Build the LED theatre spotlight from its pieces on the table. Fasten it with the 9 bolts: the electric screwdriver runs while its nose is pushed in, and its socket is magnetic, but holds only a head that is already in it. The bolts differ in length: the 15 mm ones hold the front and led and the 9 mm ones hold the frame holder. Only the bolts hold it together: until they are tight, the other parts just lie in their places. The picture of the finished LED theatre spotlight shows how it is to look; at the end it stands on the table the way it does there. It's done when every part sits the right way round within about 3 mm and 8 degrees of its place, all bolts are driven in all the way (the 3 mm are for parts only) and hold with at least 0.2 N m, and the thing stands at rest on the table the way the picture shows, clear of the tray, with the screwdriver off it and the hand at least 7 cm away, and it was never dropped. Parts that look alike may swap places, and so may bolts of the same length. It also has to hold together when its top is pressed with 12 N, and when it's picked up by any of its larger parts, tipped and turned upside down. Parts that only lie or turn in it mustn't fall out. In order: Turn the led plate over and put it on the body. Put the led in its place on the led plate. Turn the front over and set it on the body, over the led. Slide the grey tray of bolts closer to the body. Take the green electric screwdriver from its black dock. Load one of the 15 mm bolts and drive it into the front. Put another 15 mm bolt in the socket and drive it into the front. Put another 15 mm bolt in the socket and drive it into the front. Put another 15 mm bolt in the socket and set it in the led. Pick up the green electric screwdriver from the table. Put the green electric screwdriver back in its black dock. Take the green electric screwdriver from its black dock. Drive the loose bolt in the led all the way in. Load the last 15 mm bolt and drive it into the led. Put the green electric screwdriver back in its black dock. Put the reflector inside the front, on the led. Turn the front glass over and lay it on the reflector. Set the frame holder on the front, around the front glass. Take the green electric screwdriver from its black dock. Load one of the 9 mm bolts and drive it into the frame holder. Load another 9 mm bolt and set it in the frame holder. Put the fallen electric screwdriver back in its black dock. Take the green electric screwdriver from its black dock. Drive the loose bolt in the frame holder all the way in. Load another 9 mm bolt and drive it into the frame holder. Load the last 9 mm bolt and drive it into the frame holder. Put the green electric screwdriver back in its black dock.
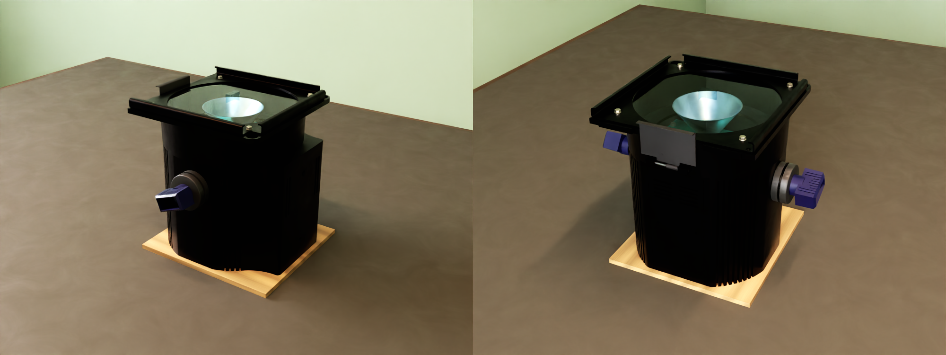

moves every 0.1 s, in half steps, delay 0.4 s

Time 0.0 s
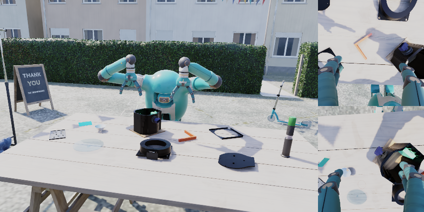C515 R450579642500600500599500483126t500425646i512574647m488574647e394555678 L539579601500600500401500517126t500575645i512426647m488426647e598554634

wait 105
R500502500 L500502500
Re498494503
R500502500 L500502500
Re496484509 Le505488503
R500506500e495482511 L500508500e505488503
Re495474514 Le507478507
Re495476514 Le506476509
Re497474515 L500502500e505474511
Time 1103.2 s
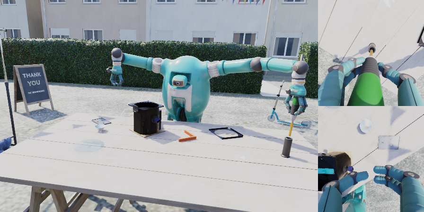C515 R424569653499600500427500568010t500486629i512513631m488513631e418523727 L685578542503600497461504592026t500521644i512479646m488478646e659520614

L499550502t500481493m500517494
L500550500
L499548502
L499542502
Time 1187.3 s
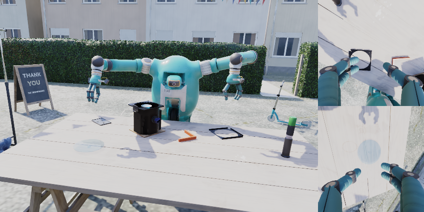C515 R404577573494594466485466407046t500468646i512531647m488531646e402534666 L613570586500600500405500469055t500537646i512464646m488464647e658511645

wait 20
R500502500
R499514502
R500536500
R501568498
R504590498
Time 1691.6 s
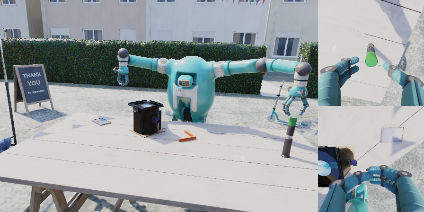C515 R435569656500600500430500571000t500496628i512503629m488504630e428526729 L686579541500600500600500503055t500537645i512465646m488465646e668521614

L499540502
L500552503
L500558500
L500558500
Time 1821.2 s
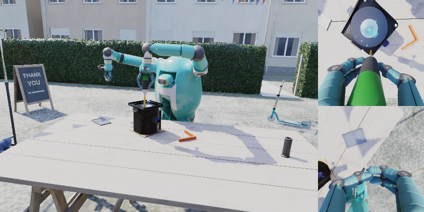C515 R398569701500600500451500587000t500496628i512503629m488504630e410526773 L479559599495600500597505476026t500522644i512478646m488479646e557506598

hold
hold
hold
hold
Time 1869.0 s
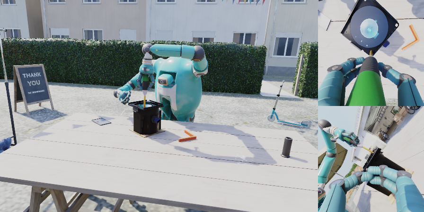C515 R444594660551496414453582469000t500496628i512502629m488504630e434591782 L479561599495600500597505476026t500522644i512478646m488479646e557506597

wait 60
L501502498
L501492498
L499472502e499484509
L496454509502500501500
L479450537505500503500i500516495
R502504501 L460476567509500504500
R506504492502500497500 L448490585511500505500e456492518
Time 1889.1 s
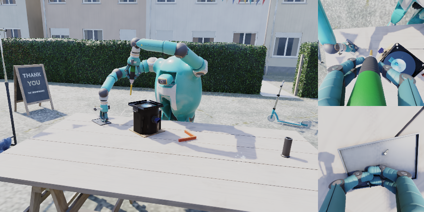C515 R396644663500600500442500582000t500496628i512502629m488504630e410558731 L453550643487597520596518478026t500522645i512478646m488479646e532502611

hold
Rt500495500i500503500m500504500
R502498501
R502492501m500504500
R500480500t500499500m500501500
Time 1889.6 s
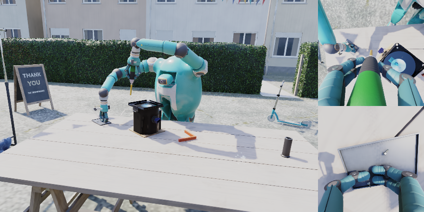C515 R396644663500600500442500582004t500489629i512510630m488510630e410558731 L453550643487597520596518478026t500522645i512478646m488479646e532502611

R500470500500492500500t500501500e493476503
R497466498500460500500
R491466496500426500500
R486470495501406498500t500501500
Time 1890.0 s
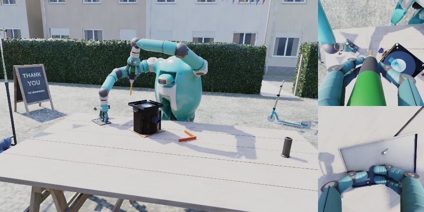C515 R396642663500600500442500582012t500484629i512513630m488514630e410557731 L453550643487597520596518478026t500522645i512478646m488479646e532502611

R486476495501398498500
R486478495501396498500
R485476494500396500500e499482492
R485476494500394500500
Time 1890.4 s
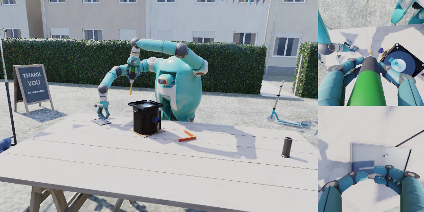C515 R395635662500600500416500554011t500485629i512513630m488514630e409553732 L453550643487597520596518478026t500522645i512478646m488479646e532502611

R485476494500396500500
R486478495500396500500
R486478495500396500500
R485478497500396500500e500484490
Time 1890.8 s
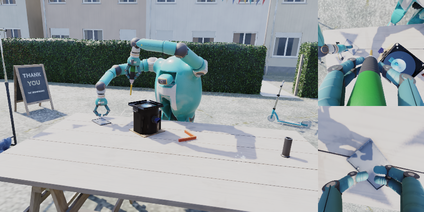C515 R391630661500600500402500479010t500486629i512513630m488514630e409550731 L453550643487597520596518478026t500522645i512478646m488479646e532502611

R485478494500394500500
R485476494500394500500
R488480496503396500500
R486478495500396500500
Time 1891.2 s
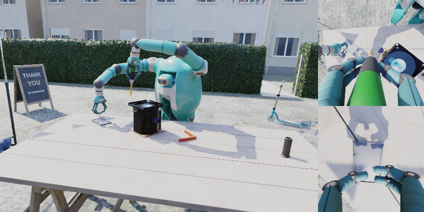C515 R388625660500600500445500417010t500486629i512513630m488514630e408548730 L453550643487597520596518478026t500522645i512478646m488479646e532502611

R486482495500400500500
R488496496500418500500e502494490
R491514496500442500500
R496528499500470500500
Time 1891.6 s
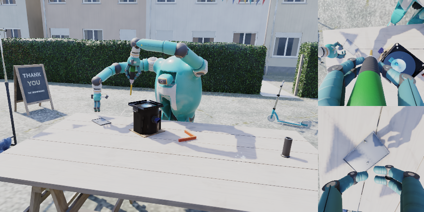C515 R385620659500600501521501402010t500486629i512513630m488514630e409545728 L453550643487597520596518478026t500522645i512478646m488479646e532502611

R499532502 L500498500
R499518502
hold
R502500501
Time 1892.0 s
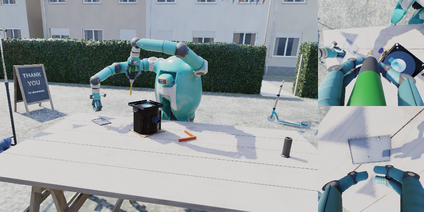C515 R383620658500600500566500425010t500486629i512513630m488514630e409545726 L453550643487597520596518478026t500522645i512478646m488479646e533502611

hold
hold
hold
hold
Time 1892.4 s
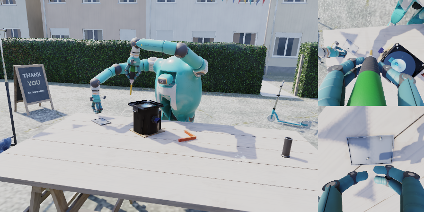C515 R383624659500600501569500427010t500486629i512513630m488514630e410547725 L453550643487597520596518478026t500522645i512478646m488479646e533502611

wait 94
R500500500500506500500
R499502502502522501500
R499506504500546503500
R499508509499572502500
R498508510498588503500
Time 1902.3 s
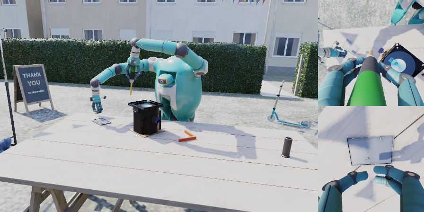C515 R383624659500600501568500427010t500486629i512513630m488514630e410547726 L453550643487597520596518478026t500522645i512478646m488479646e533502611

R500508510498594503500e495498511
R501508508498596503500
R500508510498596503500
R498506510498596503500
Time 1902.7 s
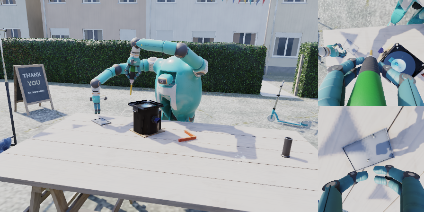C515 R382626660499600501533501406010t500486629i512513630m488514630e410548726 L453550643487597520596518478026t500522645i512478646m488479646e533502611

R496508512496596502500e498500510
R499512512496592502500
R500516510496580502500
R500526507496560502500
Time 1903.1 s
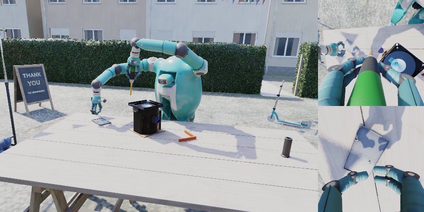C515 R382627662497600501463500407010t500486629i512513630m488514630e409548729 L453550643487597520596518478026t500522645i512478646m488479646e533502611

R499540504499536502500
R503548502500516500500
R502542501
R500528500
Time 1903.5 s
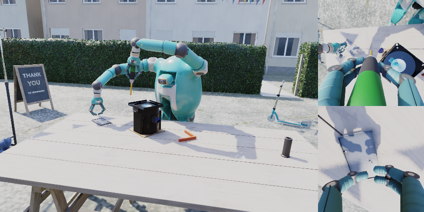C515 R382631664496600501415497447010t500486629i512513630m488514630e408549731 L453550643487597520596518478026t500522645i512478646m488479646e533502611

R502514501
R500504500
hold
R500500500
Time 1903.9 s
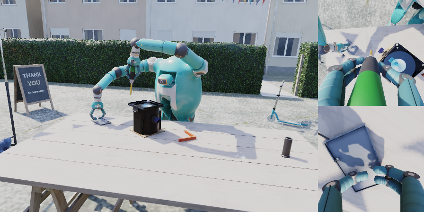C515 R382640665496600501409496458010t500486629i512513630m488513630e410554730 L453550643487597520596518478026t500522645i512478646m488479646e532502611

hold
hold
hold
hold
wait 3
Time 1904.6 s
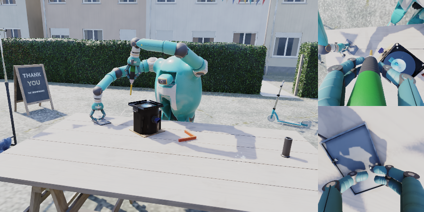C515 R382641665495600501410496457010t500486629i512513630m488513630e410556729 L453550643487597520596518478026t500522645i512478646m488479646e533502611

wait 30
R500502500
R500508497500498500500
R500512497500496500500
R500512500
R500510500
R500508500
R500508500
hold
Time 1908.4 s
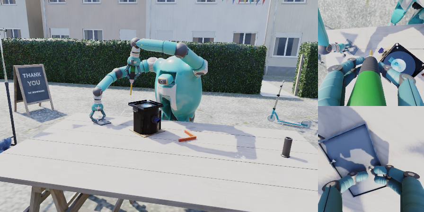C515 R382642664495600501410496456010t500486629i512513630m488513630e411557729 L453550643487597520596518478026t500522645i512478646m488479646e532502611

Ri500501502
Ri500502502
Rt500502499i500500501m500498499
Rt500504498i500499500m500497499
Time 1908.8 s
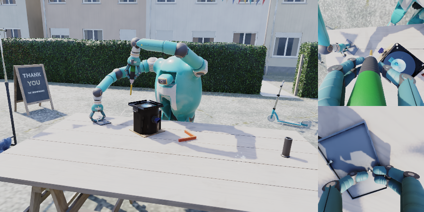C515 R382643664495600500410496456010t500486629i512512629m488513630e411557728 L453550643487597520596518478026t500522645i512478646m488479646e533502611

Rt500505498i500498500m500496499
R502506501i500498500m500497499
R502506501m500497499
R500500500500500500500t500502500i500498501 L500498500
hold
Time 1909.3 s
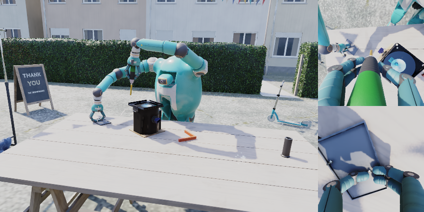C515 R382644664495600500410496456006t500489628i512511628m488512630e411557728 L453550643487597520596518478026t500522645i512478646m488479646e532502611

Rt500502500i500498501m500498500
Rm500498500
Rt500502500i500498500m500498500
Rm500498500
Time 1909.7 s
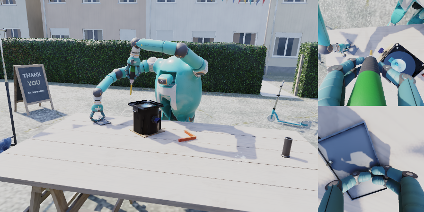C515 R382644664495600500410495456000t500492627i512509628m488509629e411558728 L453550643487597520596518478026t500522645i512478646m488479646e532502611

Rt500502499i500497500
Rt500503499m500498500
hold
Ri500496499
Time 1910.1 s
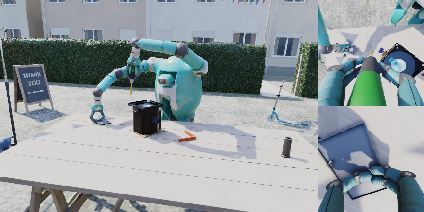C515 R382644664495600500410495456000t500493628i512508629m488507629e411557728 L453550643487597520596518478026t500522645i512478646m488479646e532502611

Rt500503498
hold
Rm500499499
hold
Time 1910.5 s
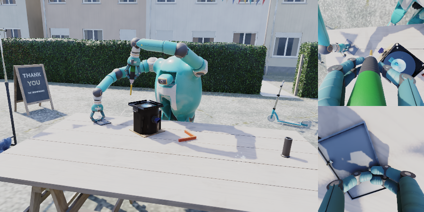C515 R382643664495600500410495456000t500493628i512508630m488505629e411557728 L453550643487597520596518478026t500522645i512478646m488479646e533502611

hold
Rm500499500
hold
hold
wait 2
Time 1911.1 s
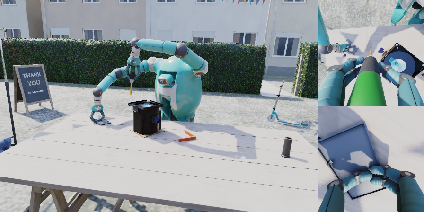C515 R382643664495600500410495456000t500493628i512508630m488504628e411557728 L453550643487597520596518478026t500522645i512478646m488479646e532502611

Ri500495498
hold
hold
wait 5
R502504501
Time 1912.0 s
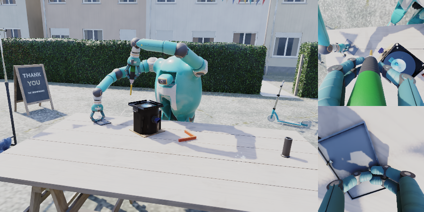C515 R382643664495600500410495456000t500493628i512507630m488504629e411557728 L453550643487597520596518478026t500522645i512478646m488479646e532502611

hold
hold
hold
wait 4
Rt500503499
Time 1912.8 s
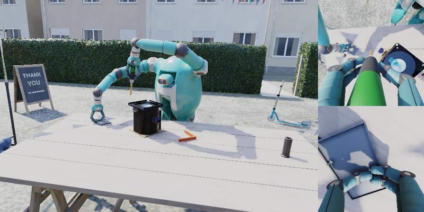C515 R382643664495600500410495456000t500493628i512508630m488504629e411557728 L453550643487597520596518478026t500522645i512478646m488479646e532502611

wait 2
Rt500504498i500497499
Ri500499500m500498499
Ri500499500
Rm500498500
Ri500498500
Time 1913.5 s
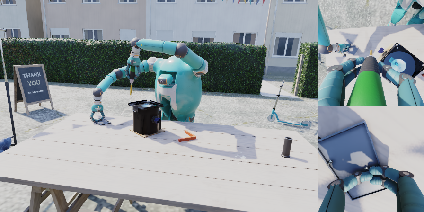C515 R382644664495600500410496456000t500495628i512504628m488504629e411558728 L453550643487597520596518478026t500522645i512478646m488479646e532502611

hold
Rt500503499m500498499
hold
hold
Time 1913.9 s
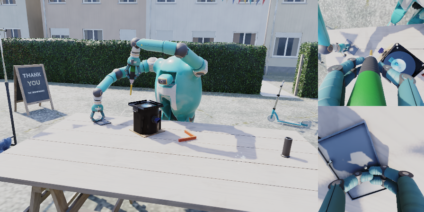C515 R382644664495600500410496456000t500495628i512504628m488504629e411558728 L453550643487597520596518478026t500522645i512478646m488479646e532502611

Rt500503498m500497499
hold
hold
Ri500498499
hold
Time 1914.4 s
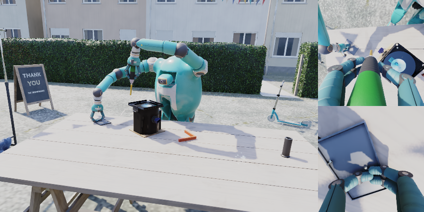C515 R382644664495600500410495456000t500496628i512504629m488504629e411558728 L453550643487597520596518478026t500522645i512478646m488479646e532502611

hold
hold
hold
hold
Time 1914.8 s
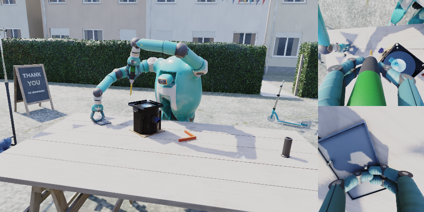C515 R382644664495600500410495456000t500496628i512504629m488504630e411558728 L453550643487597520596518478026t500522645i512478646m488479646e532502611

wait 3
Ri500498500m500498499
R500500500t500499500i500501501m500501500
Rt500495501i500505502m500505501
Rt500493501i500507501m500506501
Ri500507502
Rt500496501i500506502
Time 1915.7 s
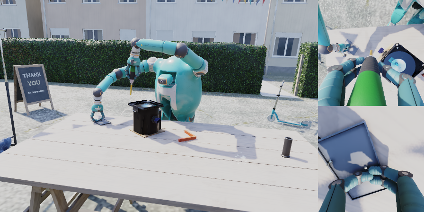C515 R382644664495600500410495456000t500496628i512504629m488504630e411558728 L453550643487597520596518478026t500522645i512478646m488479646e532502611

Rt500497501i500505502
Ri500505502m500501500
Rt500495501i500508502m500503500
R500500500i500508502
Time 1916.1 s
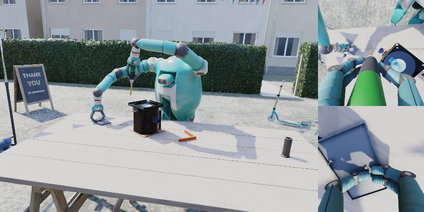C515 R382644664495600500410496456003t500489629i512508630m488510631e411557728 L453550643487597520596518478026t500522645i512478646m488479646e532502611

R500494500t500496501i500508502
R498482499t500498500
R498462499500500503500t500501500i500503501
R502438501501500508500i500498500
R502448501501500508500t500502500i500496499
R502498501i500496499
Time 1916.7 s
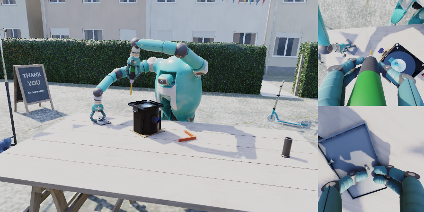C515 R382643664495600500410496456012t500484630i512515631m488512631e411557729 L453550643487597520596518478026t500522645i512478646m488479646e532502611

R502538501502500501500
R502546501
R500532500i500499500
hold
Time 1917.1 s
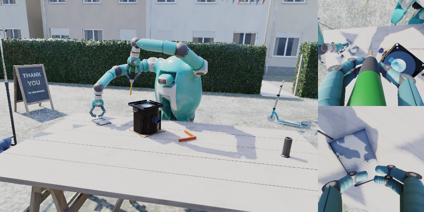C515 R382633664490600501411492456012t500485630i512516631m488513631e409551732 L453550643487597520596518478026t500522645i512478646m488479646e533502611

hold
R500500500
hold
hold
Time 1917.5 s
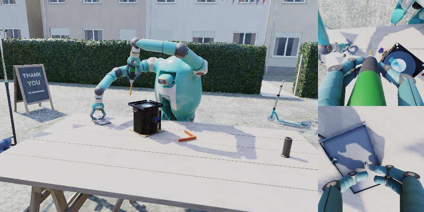C515 R382641664490599502411492456010t500486630i512514631m488513631e410556730 L453550643487597520596518478026t500522645i512478646m488479646e532502611

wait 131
R503500500500502497500
R506500499500508493500
R508500499498512489500
R508500499499516487500
R508500499499514487500
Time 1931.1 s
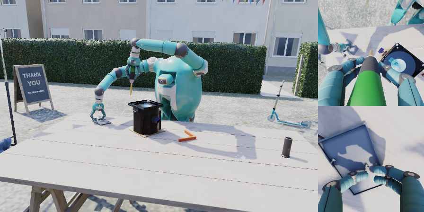C515 R382641664490599501411492456010t500486630i512513631m488513631e410556730 L453550643487597520596518478026t500522645i512478646m488479646e532502611

hold
R502500501
hold
R500500500500502500500
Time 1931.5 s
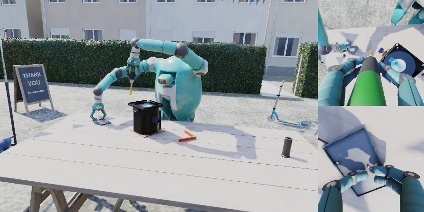C515 R383641664496600501408497462010t500486630i512513631m488513631e411557729 L453550643487597520596518478026t500522645i512478646m488479646e532502611

hold
R500500500
hold
hold
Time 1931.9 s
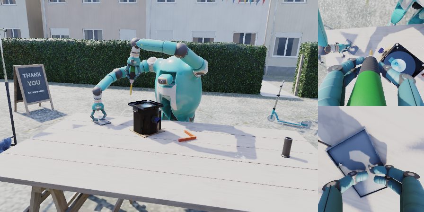C515 R384641664500600501406501466010t500486630i512513631m488513631e411557729 L453550643487597520596518478026t500522645i512478646m488479646e532502611

hold
hold
hold
hold
hold
hold
hold
hold
hold
hold
hold
hold
hold
hold
hold
hold
hold
hold
hold
hold
Lm500514495
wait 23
R500502500
R498510499
R498514499
R500512500
R500508500
R500508500
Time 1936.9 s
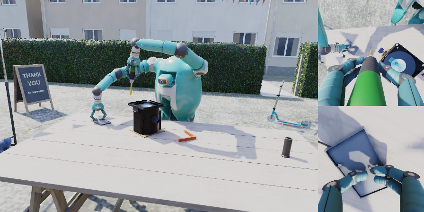C515 R384641664500600501406501467010t500486630i512513631m488513631e411557729 L453550643487597520596518478026t500522645i512478646m488479646e532502611

hold
R502508501
Rt500502500i500499502m500498500
Rt500502499i500500501m500499499
